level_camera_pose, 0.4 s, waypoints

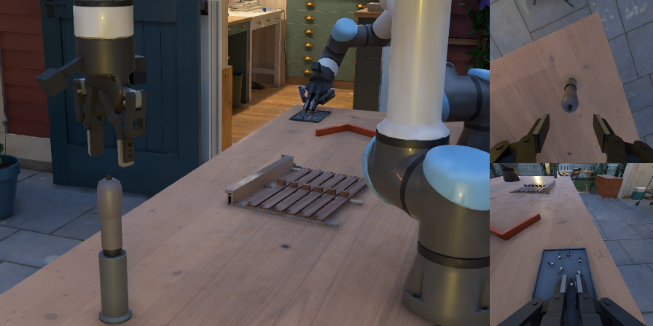R 219 480 2204, -36 57 -74, -90 -1 43, 11. L -180 257 903, 0 100 0, -71 0 70, 63. Camera 513, 0 29 96, 100 -1 0
R555620801464557426410499543011 L455564476500600500429500570063

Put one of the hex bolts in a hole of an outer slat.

R555621800
